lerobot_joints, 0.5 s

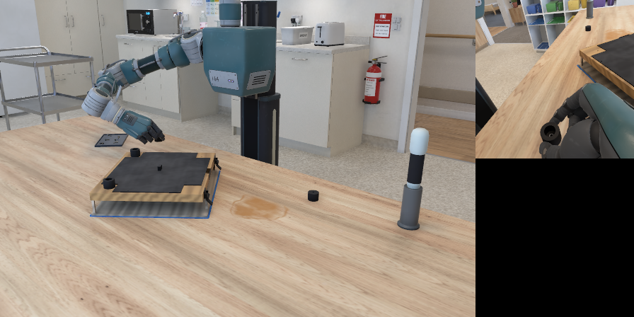R joints 58 51 -74 105 125 -83 -32, 316 -82 61, -71 -3 -71, -6 100 2, 13, tips 16 26 124, 16 64 126, 7 45 63, -10 43 56, -22 41 51. Torso joints 593. Base. Camera 1149 1107 472, -67 -66 -32, -70 71 -1
{"j1.pos": 57.9, "j2.pos": 50.7, "j3.pos": -73.6, "j4.pos": 104.9, "j5.pos": 125.0, "j6.pos": -83.3, "j7.pos": -31.8, "grip.pos": 14, "thumb_x.pos": 15.7, "thumb_y.pos": 26.1, "thumb_z.pos": 124.2, "index_x.pos": 15.6, "index_y.pos": 63.7, "index_z.pos": 125.7, "middle_x.pos": 6.9, "middle_y.pos": 44.5, "middle_z.pos": 63.0, "ring_x.pos": -9.9, "ring_y.pos": 42.7, "ring_z.pos": 55.8, "little_x.pos": -21.6, "little_y.pos": 41.3, "little_z.pos": 50.8, "t1.pos": 592.6, "forward.pos": 0.0, "left.pos": 0.0, "turn_left.pos": 0.0}

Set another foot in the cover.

{"j1.pos": 67.1, "j2.pos": 34.2, "j3.pos": -72.9, "j4.pos": 99.5, "j5.pos": 127.9, "j6.pos": -84.7, "j7.pos": -20.8, "grip.pos": 0, "thumb_x.pos": 16.8, "thumb_y.pos": 36.0, "thumb_z.pos": 122.2, "index_x.pos": 16.7, "index_y.pos": 55.1, "index_z.pos": 123.2, "middle_x.pos": 6.9, "middle_y.pos": 44.6, "middle_z.pos": 63.0, "ring_x.pos": -10.0, "ring_y.pos": 42.5, "ring_z.pos": 56.3, "little_x.pos": -20.8, "little_y.pos": 40.5, "little_z.pos": 51.6, "t1.pos": 591.4, "forward.pos": 0.0, "left.pos": 0.0, "turn_left.pos": 0.0}
